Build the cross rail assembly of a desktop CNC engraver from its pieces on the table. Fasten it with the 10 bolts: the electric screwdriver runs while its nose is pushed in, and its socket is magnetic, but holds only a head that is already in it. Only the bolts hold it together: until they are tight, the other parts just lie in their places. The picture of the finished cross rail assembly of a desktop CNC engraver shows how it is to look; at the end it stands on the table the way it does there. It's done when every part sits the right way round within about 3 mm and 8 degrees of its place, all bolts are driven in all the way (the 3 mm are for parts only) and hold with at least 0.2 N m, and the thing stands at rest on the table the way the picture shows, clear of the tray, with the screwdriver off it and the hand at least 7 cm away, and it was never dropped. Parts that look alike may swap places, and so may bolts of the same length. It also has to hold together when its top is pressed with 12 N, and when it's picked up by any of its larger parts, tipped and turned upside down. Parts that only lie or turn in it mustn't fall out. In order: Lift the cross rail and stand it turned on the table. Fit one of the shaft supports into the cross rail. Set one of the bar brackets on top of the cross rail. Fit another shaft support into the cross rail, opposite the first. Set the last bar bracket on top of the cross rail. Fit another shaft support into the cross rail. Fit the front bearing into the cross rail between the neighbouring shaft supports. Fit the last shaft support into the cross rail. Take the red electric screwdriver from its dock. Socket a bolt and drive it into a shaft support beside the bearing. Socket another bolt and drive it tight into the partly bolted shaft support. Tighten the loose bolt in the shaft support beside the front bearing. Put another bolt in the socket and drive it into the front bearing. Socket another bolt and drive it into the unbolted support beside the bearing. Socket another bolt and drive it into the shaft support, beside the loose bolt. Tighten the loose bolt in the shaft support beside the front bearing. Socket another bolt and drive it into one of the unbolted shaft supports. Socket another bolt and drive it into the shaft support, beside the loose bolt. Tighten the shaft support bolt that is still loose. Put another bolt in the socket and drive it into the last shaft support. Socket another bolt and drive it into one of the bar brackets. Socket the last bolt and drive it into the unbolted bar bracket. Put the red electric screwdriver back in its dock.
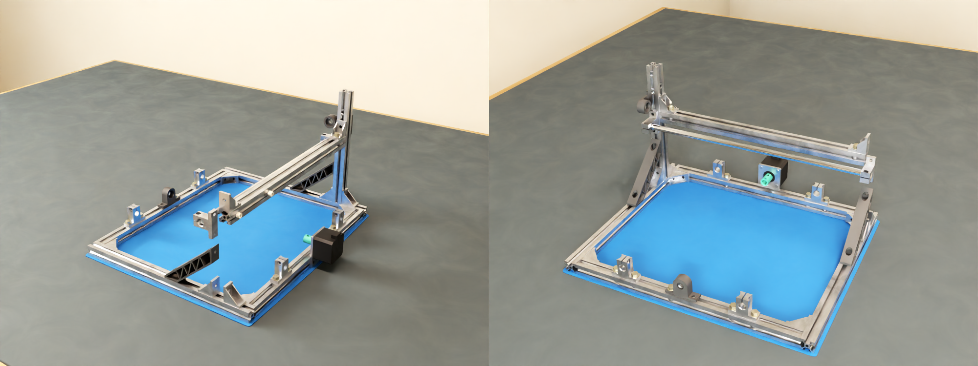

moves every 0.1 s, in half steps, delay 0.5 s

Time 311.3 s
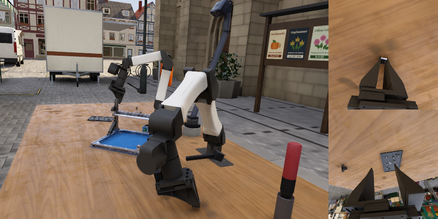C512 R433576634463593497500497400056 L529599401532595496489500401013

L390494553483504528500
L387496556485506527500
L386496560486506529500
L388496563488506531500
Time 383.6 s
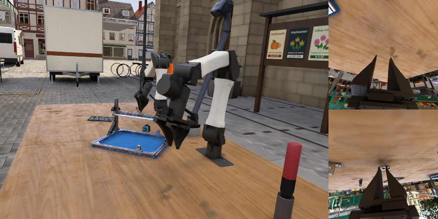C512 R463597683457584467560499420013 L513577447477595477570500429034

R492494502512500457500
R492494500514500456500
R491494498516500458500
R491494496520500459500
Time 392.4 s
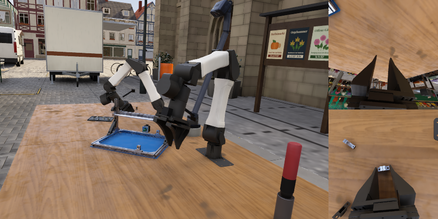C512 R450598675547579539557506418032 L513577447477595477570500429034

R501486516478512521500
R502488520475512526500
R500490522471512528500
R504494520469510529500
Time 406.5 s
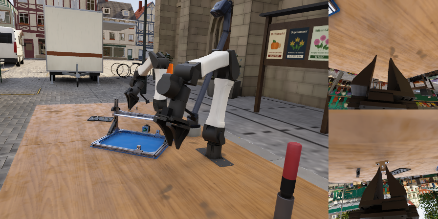C512 R441593675450578463560501420013 L513577447477595477570500429034

R393476426507486503500
R398478419505486503500
R405476413505488505500
R412474406505488505500
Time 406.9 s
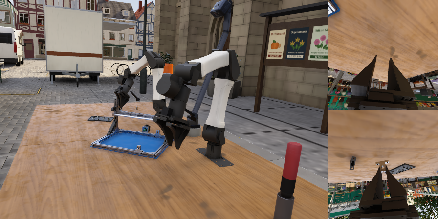C512 R424590668455581462568504427013 L513577447477595477570500429034

R416470399504488507500
R422470395502488508500
R427468392502488508500
R437470390499490506500
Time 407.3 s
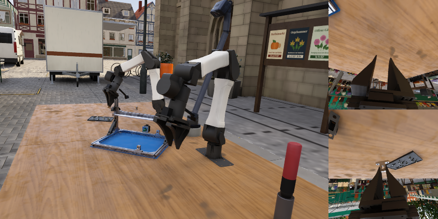C512 R407586654457581461574507433013 L513577447477595477570500429034

R446472384499490506500
R451474381497490507500
R457476378496490509500
R460476375496490509500
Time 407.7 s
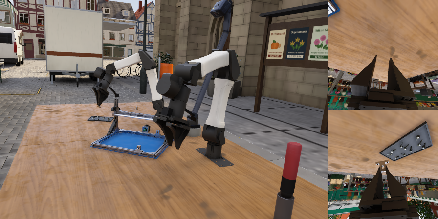C512 R394581637456580459578510438013 L513577447477595477570500429034

R470476373495492507500
R476474370495492507500
R484474369493492506500
R491476367493490506500
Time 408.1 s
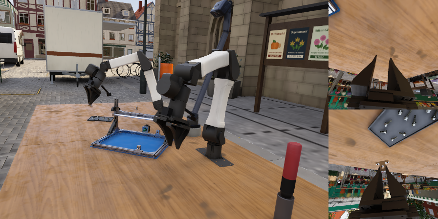C512 R387576617456578455581512443013 L513577447477595477570500429034

R500478367493490506500
R510480367491492504500
R516482368491492504500
R522482367491492504500
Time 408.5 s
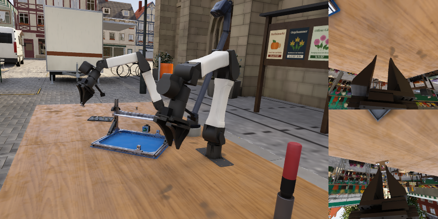C512 R384572595456575450584513447013 L513577447477595477570500429034

R526482366491492504500
R532480367490492502500
R539480372490492502500
R544478373488492502500
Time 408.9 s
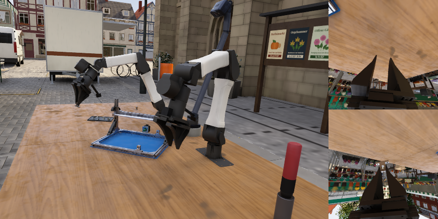C512 R386569574458571444586512451013 L513577447477595477570500429034

R550478376488492500500
R555480377488492500500
R557482380488492500500
R562486385488492500500
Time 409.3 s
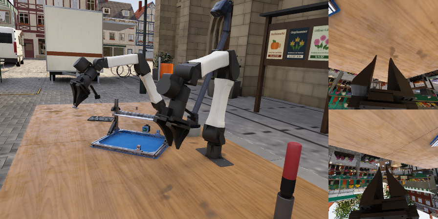C512 R392566552461568438589510455013 L513577447477595477570500429034

R565486389487492498500
R570488394487492498500
R575492397487492497500
R579502406491492496500
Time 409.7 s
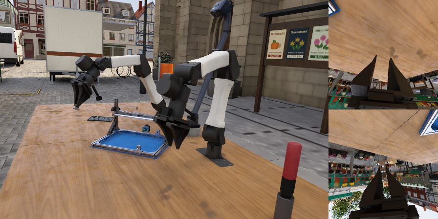C512 R402562532464564432591507459013 L513577447477595477570500429034

R581524418496494493500
R581558437506496489500
R580584451513500485500
R580602463518502486500
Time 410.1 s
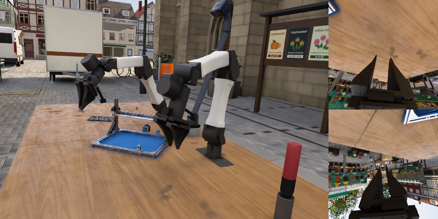C512 R414560515469560426593503463013 L513577447477595477570500429034

R582610471520502486500
R580614482520502488500
R569606488518500488500
R552592496
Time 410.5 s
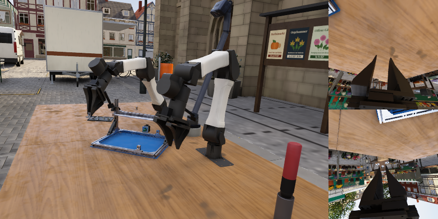C512 R428567503475563426594498466013 L513577447477595477570500429034

R536574497509500496500
R522556498
R512542500
R506532501
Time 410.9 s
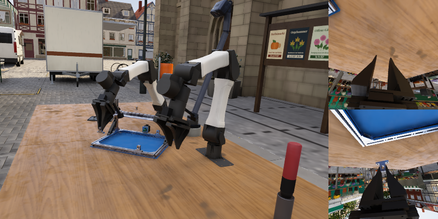C512 R441583500479572434593495464013 L513577447477595477570500429034

hold
R504522499
hold
hold
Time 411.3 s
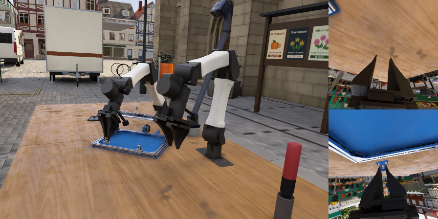C512 R445591499480574436593495464013 L513577447477595477570500429034

hold
hold
hold
hold
hold
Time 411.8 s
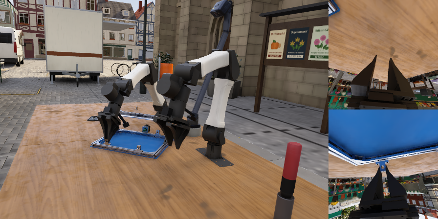C512 R445592499480574436593494464013 L513577447477595477570500429034

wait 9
R504518499502500498500
R504518497
R503518495499498496500
R503516493
R505512493
hold
hold
hold
hold
hold
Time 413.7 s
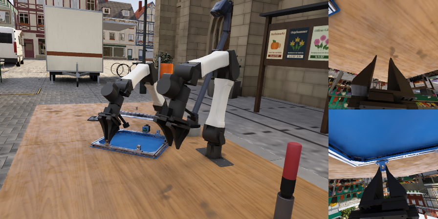C512 R446592499481574435593493465013 L513577447477595477570500429034

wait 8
R502514498
R500516500502500498500
R501520504504500497500
R501522504
hold
hold
hold
R501520504
hold
hold
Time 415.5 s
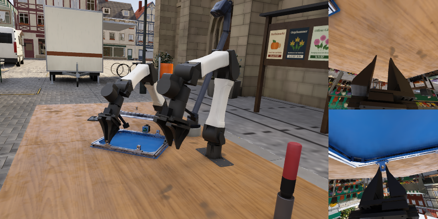C512 R445593499481574436593493465013 L513577447477595477570500429034

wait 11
R500514502502500500519
R498504502500500500500
R495500503
hold
R498500500
hold
hold
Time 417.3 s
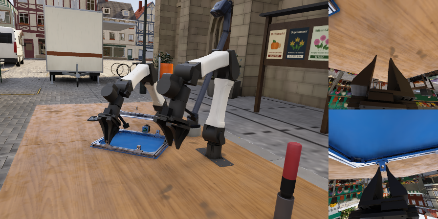C512 R445593499481574436593494465032 L513577447477595477570500429034

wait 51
R498496502498500500500
R498492502
R500488508
R501482516500500500500
R502474520
R500462522498500500493
R491454514495500503500
R476448505489500506500
R457462501489502508500
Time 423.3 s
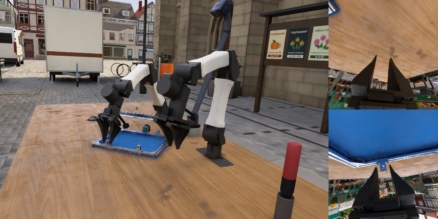C512 R445593500481574436593493465032 L513577447477595477570500429034

R438482498492504510500
R422488499493502514500
R409486494491500518500
R404490501497496523500
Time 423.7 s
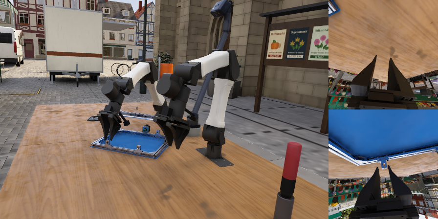C512 R445588502480573435593494464025 L513577447477595477570500429034

R405498513503490526500
R407506525509488527500
R407506535511488524500
R408500551510496518500
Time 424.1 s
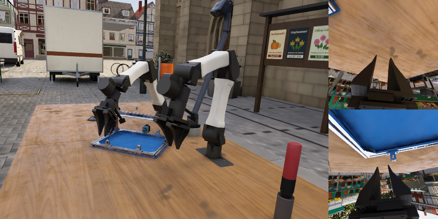C512 R435586503475570433593498463025 L513577447477595477570500429034

R408488572508506511500
R414486587507514503500
R419488596504522497500
R427484601501524494500
